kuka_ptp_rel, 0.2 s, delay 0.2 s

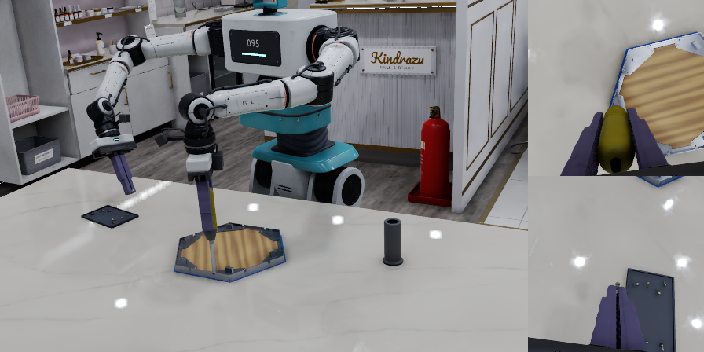R joints 85 58 -111 92 -62 45 -80, 483 -224 62, 9 52 -85, 99 6 14, 2. L joints 82 30 -79 50 80 -91 152, 616 297 142, 0 1 -100, -74 -67 -1, 34. Torso joints 370. Base. Camera 1464 1359 721, -66 -68 -34, -70 71 -7

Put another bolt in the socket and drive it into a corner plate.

R: PTP_REL {A1 -10.13, A2 4.55, A3 5.82, A4 -1.05, A5 15.80, A6 1.99, A7 -14.84}
R: GRIP(0.2)
L: PTP_REL {A1 -0.11, A2 -0.11, A3 0.23, A4 -0.20, A5 -0.17, A6 -0.06, A7 2.85}
L: GRIP(23.9)
